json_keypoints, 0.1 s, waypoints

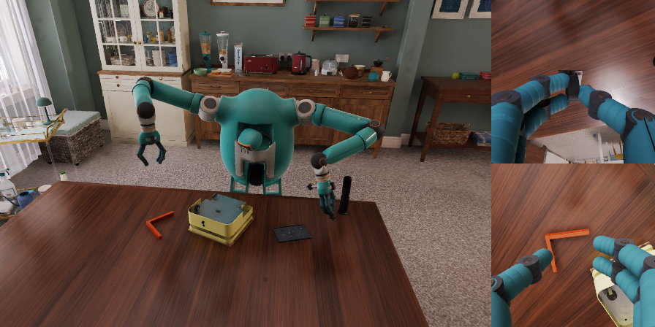R 331 -440 272, 0 0 -100, -64 77 0, 40, tips 0 -29 145, 12 28 146, -12 27 147. L 367 355 92, 18 31 -94, -86 50 0, 6, tips 0 12 145, 12 -11 146, -12 -11 146. Base. Camera 1569 85 922, -89 -8 -46, -9 100 1
{"right": {"points": [331.6, -439.9, 392.3, 350.5, -462.8, 272.2, 312.4, -417.0, 272.3], "thumb": [0.0, -29.2, 145.5], "index": [11.5, 27.6, 146.5], "middle": [-11.5, 27.5, 146.7]}, "left": {"points": [345.5, 317.9, 204.2, 355.6, 361.1, 91.9, 377.8, 348.2, 91.9], "thumb": [0.0, 11.7, 144.6], "index": [11.5, -11.1, 146.2], "middle": [-11.5, -11.1, 146.0]}, "base": [0.0, 0.0, 0.000]}

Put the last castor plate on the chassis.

{"right": {"points": [331.0, -440.2, 392.4, 349.9, -462.9, 272.4, 311.9, -417.2, 272.4], "thumb": [0.0, -28.8, 145.4], "index": [11.5, 27.7, 146.4], "middle": [-11.5, 28.3, 146.1]}, "left": {"points": [344.5, 318.0, 204.0, 357.4, 359.3, 91.6, 374.7, 349.3, 91.7], "thumb": [0.0, 1.5, 139.9], "index": [11.5, -3.2, 143.2], "middle": [-11.5, -3.3, 143.0]}, "base": [-3.6, -15.1, 0.000]}
